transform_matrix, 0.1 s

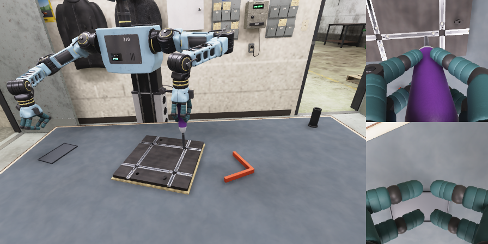R 444 -350 107, 0 0 -100, -100 8 0, 6, tips 19 -11 109, 19 11 109, -19 11 109, -19 -11 109. L 377 381 200, -2 -1 -100, -100 8 2, 7, tips 21 11 130, 19 -13 130, -19 -7 129, -19 10 129. Base. Camera 1051 589 548, -85 -26 -46, -27 96 -5
right matrix: -0.084 -0.997 -0.002 0.444 -0.997 0.084 0.001 -0.350 -0.001 0.002 -1.000 0.107; gripper: 0.006; thumb: 0.019 -0.011 0.109; index: 0.019 0.011 0.109; middle: -0.019 0.011 0.109; ring: -0.019 -0.011 0.109
left matrix: -0.084 -0.996 -0.017 0.377 -0.996 0.085 -0.015 0.381 0.016 0.015 -1.000 0.200; gripper: 0.007; thumb: 0.021 0.011 0.130; index: 0.019 -0.013 0.130; middle: -0.019 -0.007 0.129; ring: -0.019 0.010 0.129
base: 0.000 0.000 0.000

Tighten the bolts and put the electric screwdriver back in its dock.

right matrix: -0.083 -0.997 -0.002 0.444 -0.997 0.083 0.002 -0.350 -0.001 0.002 -1.000 0.106
left matrix: -0.076 -0.997 -0.032 0.359 -0.997 0.077 -0.023 0.378 0.025 0.030 -0.999 0.184; gripper: 0.000; thumb: 0.019 -0.001 0.124; index: 0.019 0.008 0.119; middle: -0.019 0.009 0.120; ring: -0.019 -0.008 0.120
